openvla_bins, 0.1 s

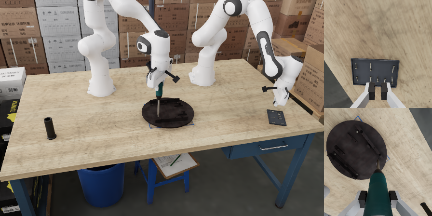R -14 -114 1468, -4 83 56, -46 48 -75, 36. L 667 -29 1656, -20 84 51, 17 -48 86, 9. Camera 961, 4 -83 -56

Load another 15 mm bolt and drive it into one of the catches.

128 130 129 128 128 127 85 141 136 136 130 137 123 31
